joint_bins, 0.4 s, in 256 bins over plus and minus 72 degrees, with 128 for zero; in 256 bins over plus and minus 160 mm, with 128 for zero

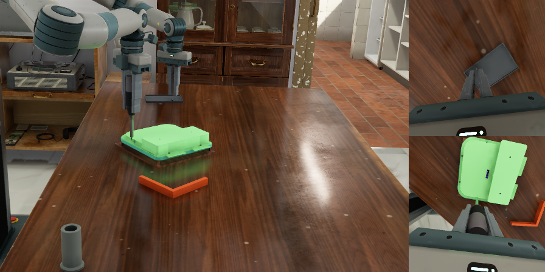R joints 61 61 -77 131 -108 90 30, 433 -297 149, -1 -1 -100, 62 -78 0, 35. L joints 55 48 -76 101 -115 82 -62, 561 290 38, 0 -1 -100, -91 41 0, 11. Torso joints 772. Base. Camera 544 -1973 654, 6 94 -33, 100 -5 4

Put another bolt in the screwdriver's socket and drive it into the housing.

127 127 128 126 127 127 128 50 128 128 128 128 128 128 128 23 128 128 128 128
